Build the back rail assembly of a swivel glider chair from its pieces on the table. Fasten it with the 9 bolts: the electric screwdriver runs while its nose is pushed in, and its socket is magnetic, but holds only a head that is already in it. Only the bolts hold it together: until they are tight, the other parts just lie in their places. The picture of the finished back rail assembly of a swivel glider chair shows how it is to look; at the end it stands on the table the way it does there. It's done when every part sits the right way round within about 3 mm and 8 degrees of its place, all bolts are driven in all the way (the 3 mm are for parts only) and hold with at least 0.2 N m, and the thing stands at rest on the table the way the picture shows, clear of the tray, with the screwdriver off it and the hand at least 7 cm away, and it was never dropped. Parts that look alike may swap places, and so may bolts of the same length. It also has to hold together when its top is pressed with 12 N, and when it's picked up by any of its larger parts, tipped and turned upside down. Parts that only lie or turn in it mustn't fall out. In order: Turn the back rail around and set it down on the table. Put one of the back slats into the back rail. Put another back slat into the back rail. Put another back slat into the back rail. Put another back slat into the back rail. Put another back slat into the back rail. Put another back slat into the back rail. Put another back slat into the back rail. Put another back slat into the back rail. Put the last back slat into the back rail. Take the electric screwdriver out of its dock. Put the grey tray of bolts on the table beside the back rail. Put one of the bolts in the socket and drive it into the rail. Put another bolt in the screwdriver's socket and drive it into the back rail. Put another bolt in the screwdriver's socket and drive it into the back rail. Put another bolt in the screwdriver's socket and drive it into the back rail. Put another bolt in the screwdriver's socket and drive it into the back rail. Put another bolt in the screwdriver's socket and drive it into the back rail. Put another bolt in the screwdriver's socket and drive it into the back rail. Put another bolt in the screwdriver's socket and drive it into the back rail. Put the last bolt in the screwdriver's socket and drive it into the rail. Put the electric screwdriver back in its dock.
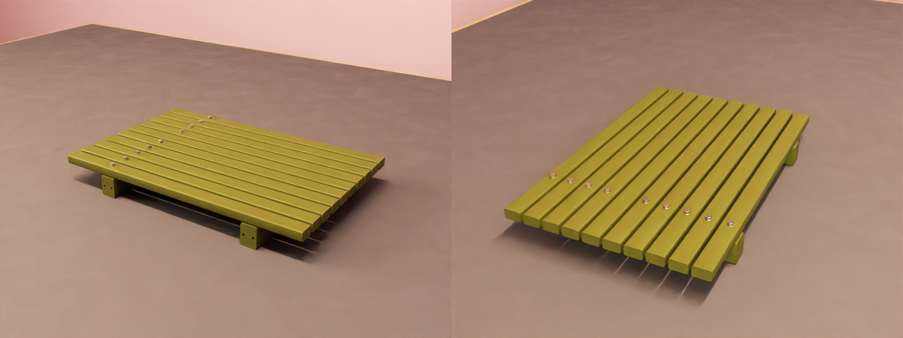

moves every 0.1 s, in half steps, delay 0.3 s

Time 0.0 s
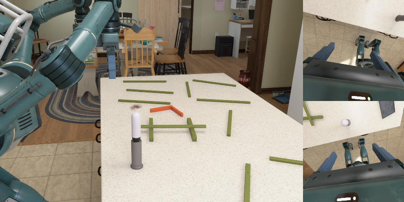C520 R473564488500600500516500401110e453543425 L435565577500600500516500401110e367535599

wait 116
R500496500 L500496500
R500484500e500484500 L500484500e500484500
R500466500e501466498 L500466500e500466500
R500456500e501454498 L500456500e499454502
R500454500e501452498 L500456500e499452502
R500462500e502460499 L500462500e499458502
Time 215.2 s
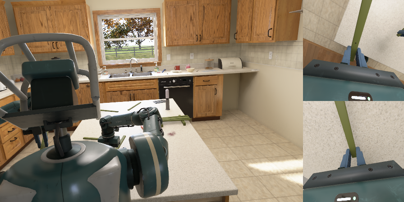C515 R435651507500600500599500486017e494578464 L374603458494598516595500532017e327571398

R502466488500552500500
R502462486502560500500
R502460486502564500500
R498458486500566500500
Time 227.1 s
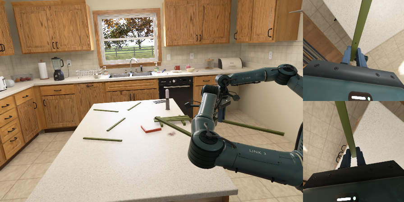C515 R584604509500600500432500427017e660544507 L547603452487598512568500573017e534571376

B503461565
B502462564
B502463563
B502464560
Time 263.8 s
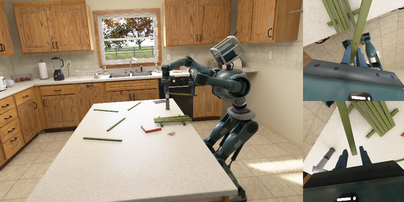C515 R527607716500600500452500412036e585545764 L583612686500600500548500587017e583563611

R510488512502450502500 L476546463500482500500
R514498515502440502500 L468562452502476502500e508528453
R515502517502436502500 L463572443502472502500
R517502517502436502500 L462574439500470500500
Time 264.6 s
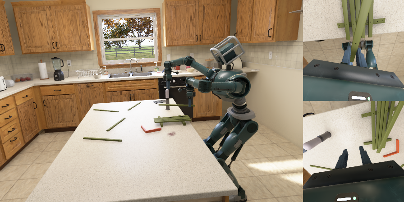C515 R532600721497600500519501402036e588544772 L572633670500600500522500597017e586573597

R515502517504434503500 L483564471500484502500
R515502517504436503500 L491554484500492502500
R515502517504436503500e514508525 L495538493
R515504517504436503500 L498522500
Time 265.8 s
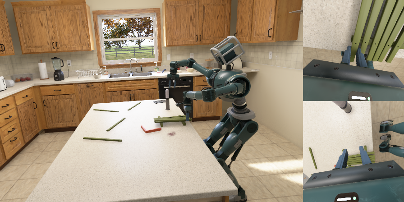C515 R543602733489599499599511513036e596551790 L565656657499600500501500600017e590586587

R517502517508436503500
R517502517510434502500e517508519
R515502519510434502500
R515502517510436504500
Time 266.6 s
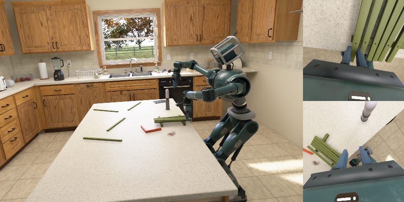C515 R550603741485599499542507591036e603557800 L565656657499600500501500600017e590586587

R508500510506462501500
R505502507504476501500
hold
hold
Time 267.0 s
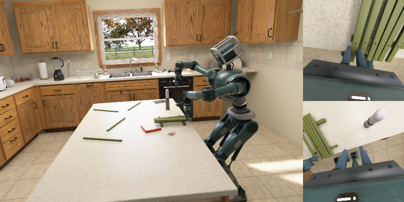C515 R553604744483599498500502600036e607560804 L565656657499600500501500600017e590586587

hold
hold
hold
hold
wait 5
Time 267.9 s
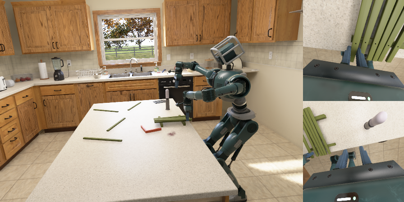C515 R553604745483599498493500600036e607561805 L565656657499600500501500600017e590586587

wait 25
L500502502
L498506502
L498508500
L500510500
L500510500
L500510500
L500508502
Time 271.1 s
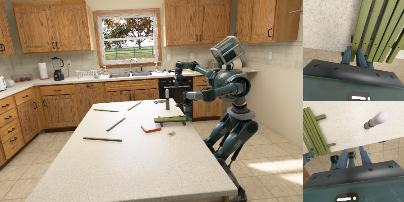C515 R553604745483599498493500600036e607561805 L565657657499600500501500600017e590587587

L500506502500500498500
L500504502
L500504502
L500504500500500500500
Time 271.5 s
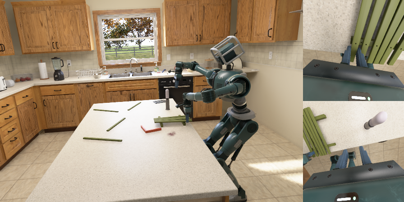C515 R553604745483599498493500600036e607561805 L565660657499600500501500600017e590588588

L500504500
L500504500
L500504500
L498506500
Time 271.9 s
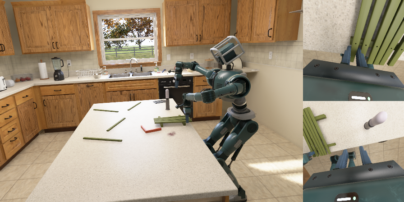C515 R553604745483599498493500600036e607561805 L565660657500600500501500600017e589589588

L500500500500500500500
hold
hold
hold
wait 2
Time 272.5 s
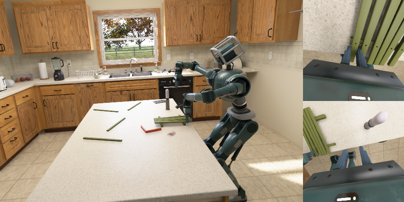C515 R553604745483599498493500600036e607561805 L565661658500600500501500600017e589589588

L500500500500500498515
L500500500500500498504
hold
L499500504
L499500506
L499500508
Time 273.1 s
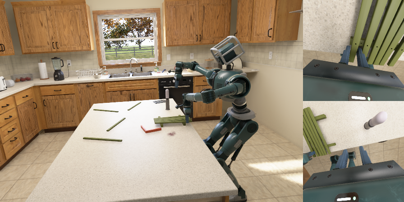C515 R553604745483599498493500600036e607561805 L565661657501600500501500600021e589589588

L499500508
L499500506
L501500504
hold
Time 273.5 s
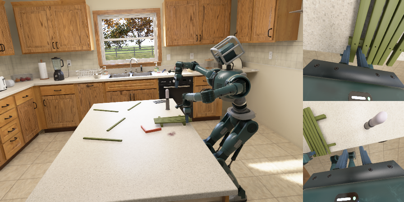C515 R553604745483599498493500600036e607561805 L565661659501600500501500600021e589589589

L500496500
L500486500
L500466500500500500515
L500434500
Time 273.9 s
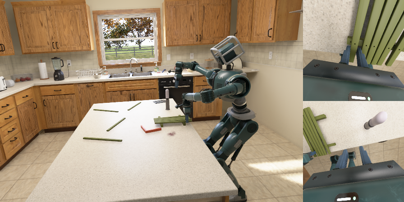C515 R553604745483599498493500600036e607561805 L565661659501600500501500600021e588589590

L502408500
L500394502
L498402502
L498444500
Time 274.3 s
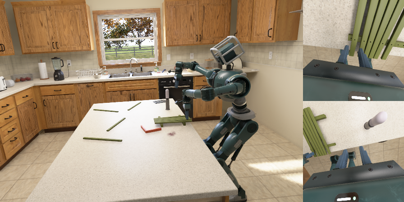C515 R553604745483599498493500600036e607561805 L565650660501600500501500600035e589585589

L500484500
hold
hold
hold
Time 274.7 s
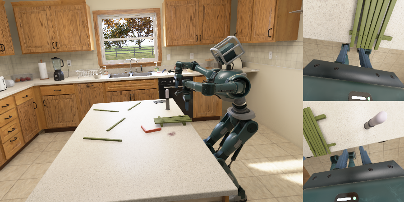C515 R553604745483599498493500600036e607561805 L565633660501600500501500600036e589576589

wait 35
L500500498
L498494489500500502500
L496484477
L499472457499498504500
L500460439499496508500
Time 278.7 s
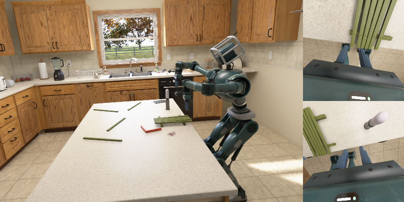C515 R553604745483599498493500600036e607561805 L565634660501600500501500600036e589576589

L500452429501496508500e548476443
L499450423501496508500
L496450420499496508500
L494448418499496508500
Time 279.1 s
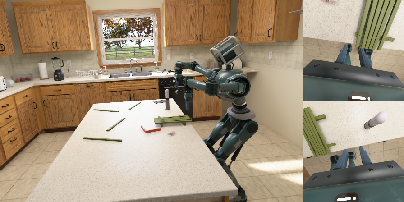C515 R553604745483599498493500600036e607561805 L564627651497600500500500600036e595574581

L496450418499496508500
L498452418499496508500
L497456424499496508500
L497462435499496508500
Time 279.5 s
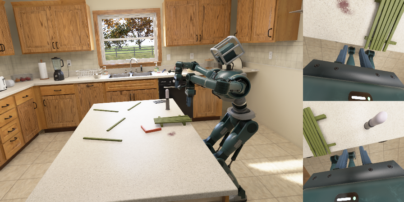C515 R553604745483599498493501600036e607561805 L564616633490600500497500600036e607570569

L496472451499498506500
L498482467
L499490484e511492496
hold
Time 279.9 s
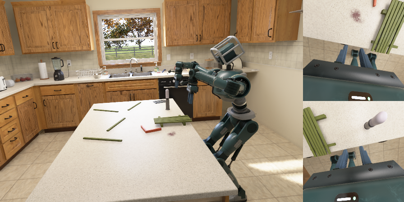C515 R553604745483599498493500600036e607561805 L563606616484599499494500600036e619570561

hold
hold
hold
hold
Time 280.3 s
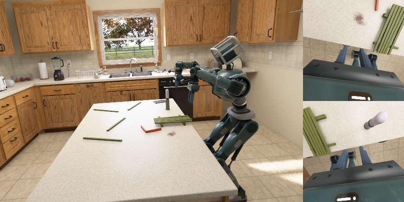C515 R553604745483599498493500600036e607561805 L563604612483599499494500600036e622570560

hold
B500499500
B500497500
B500495500
B500493500
B500492500
B500490500
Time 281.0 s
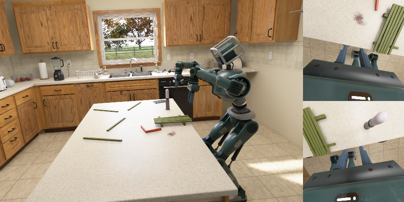C515 R553604745483599498493500600036e607561805 L563604612483599499494500600036e622570560

B500488500
B500487500
B500485500
B500483500
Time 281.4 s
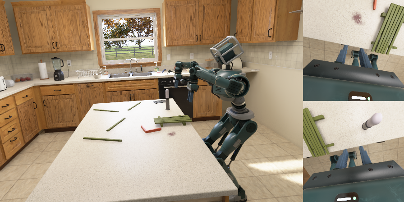C515 R553604749483599498493500600036e607561809 L563604616483599499494500600036e622570564

B500482500
B500481500
B500479500
B500477501
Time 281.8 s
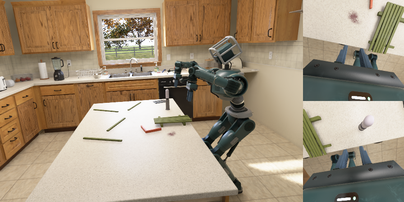C515 R553604755483599498493500600036e607561815 L562604623483599499494500600036e621570570

B500475501
B500475500
B501474500
B501472500
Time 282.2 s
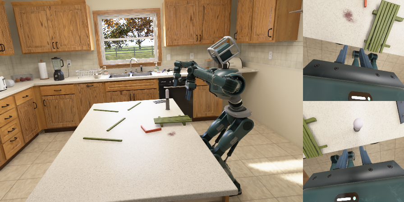C515 R552604764483599498492500600036e606561825 L562604632483599499494500600036e621570580

B500470500
B500469500
B500468500
B500468500
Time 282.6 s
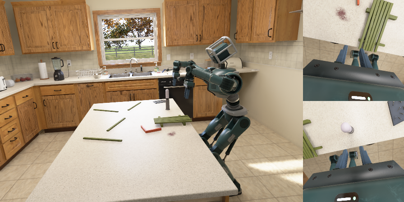C515 R551604776483599498492500600036e605561836 L560604643483599499493500600036e620570591

B500466500
B500465500
B500465501
B500464501
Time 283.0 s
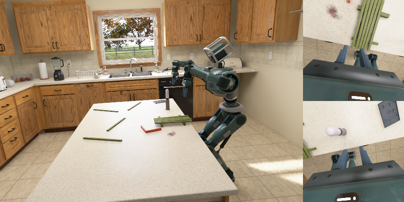C515 R550604790483599498492500600036e604561850 L559604657483599499493500600036e619570605

B500463500
B500462500
B500461500
B501462500
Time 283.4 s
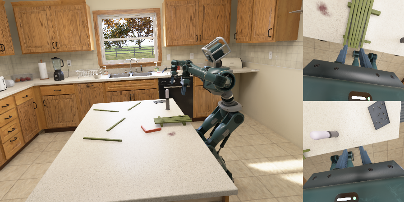C515 R548604806483599498492500600036e602561866 L558604673483599499493500600036e618570621

B501461500
B500461500
B500460501
B500460501
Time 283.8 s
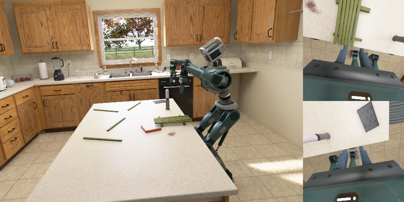C515 R547604823483599498492500600036e601561883 L557604690483599499493500600036e616570638

B500460500
B500460500
B500460500
B500460500
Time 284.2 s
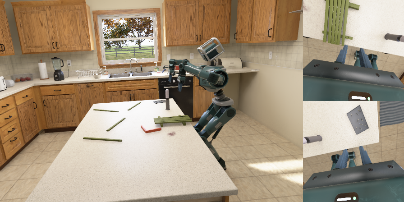C515 R545604840483599498492500600036e599561900 L556604707483599499493500600036e615570656

B500460500
B500460501
B501461500
B501462500
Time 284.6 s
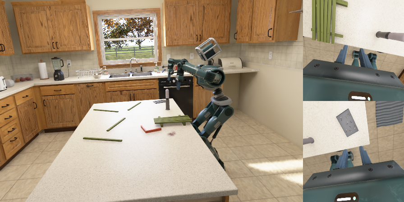C515 R544604858483599498492500600036e598561918 L554604725483599499493500600036e613570673

B500462500
B500462501
B500462500
B500463500
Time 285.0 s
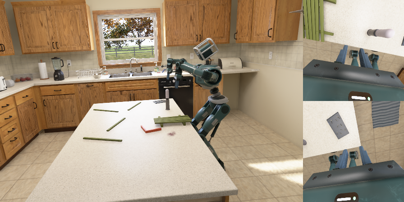C515 R542604875483599498492500600036e596561936 L553604743483599499493500600036e612570691

B500464500
B500465500
B500467500
B500467501
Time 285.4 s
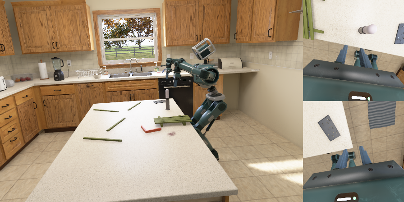C515 R541604892483599498492500600036e595561952 L551604759483599498493500600036e611570707

B500468501
B500469500
B501470500
B501471500
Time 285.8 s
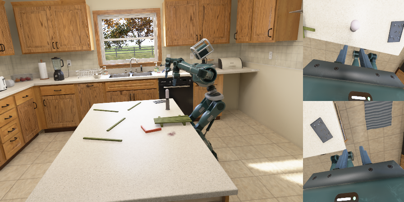C515 R540604907483599498492500600036e593561967 L550604774483599499493500600036e610570723

B500473500
B500474500
B500475500
B500477500
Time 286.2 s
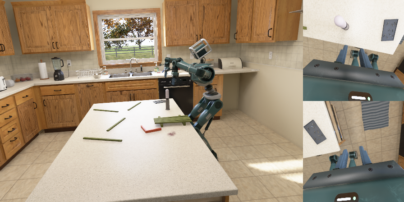C515 R538604920483599498492500600036e592561981 L549604788483599498493500600036e608570736

B500478500
B500480500
B500481500
B500482500
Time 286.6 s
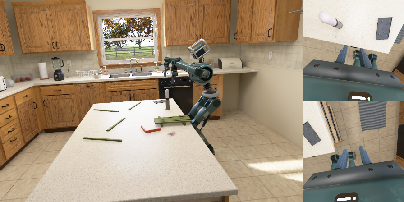C515 R537604932483599498492500600036e591561992 L548604799483599498493500600036e608570747

B500484500
B500486501
B500488501
B500489500
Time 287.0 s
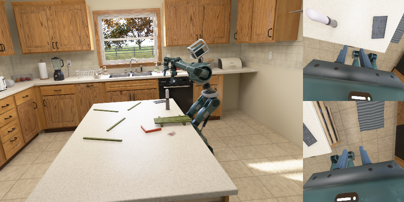C515 R537604940483599498492500600036e590561999 L547604807483599498493500600036e607570756

B500491499
B500493500
B500494500
B500496500
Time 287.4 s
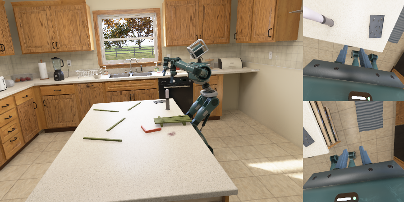C515 R536604946483599498492500600036e590561999 L547604813483599498493500600036e607570761

B500498500
B500499501
B500498503
B500495508
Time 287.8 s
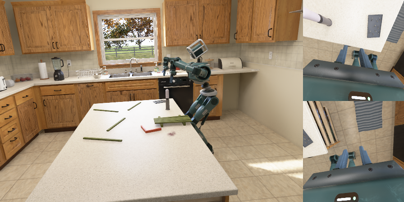C515 R536604948483599498492500600036e590561999 L547604816483599498493500600036e606570764

B500493512
B500490517
B500487521
B501485525
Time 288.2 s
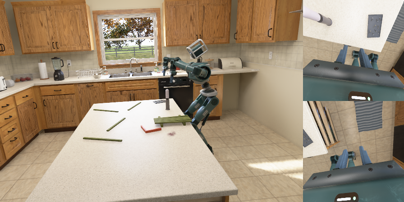C515 R535604948483599498491500600036e588561999 L548604815483599498492500600036e608570764

B501483529
B501481533
B500478538
B501476541
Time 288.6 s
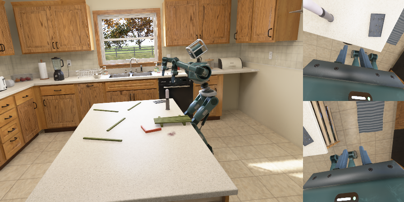C515 R531604946483599497484500599036e580561999 L552604815483599497485500599036e615570768

B501474544
B501473547
B501471551
B502468555
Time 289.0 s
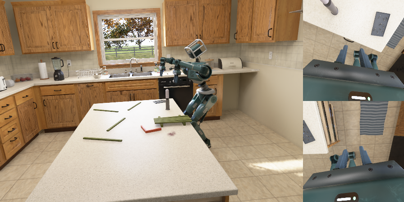C515 R524604942484599495473500596036e566561999 L560604814483599495474500597036e628570774

B502467556
B502466558
B502465560
B502464563
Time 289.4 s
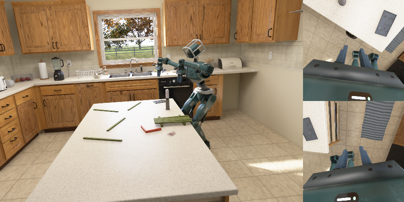C515 R516604935485599493458500591036e546561999 L571604814484599493459500591036e644570785

B502462565
B502462565
B502462565
B503461567
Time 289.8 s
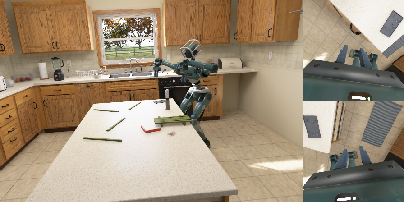C515 R507604925486599490442500582036e522561999 L584604816486599490443500582036e661570802

B503461566
B502460568
B502461567
B502462566
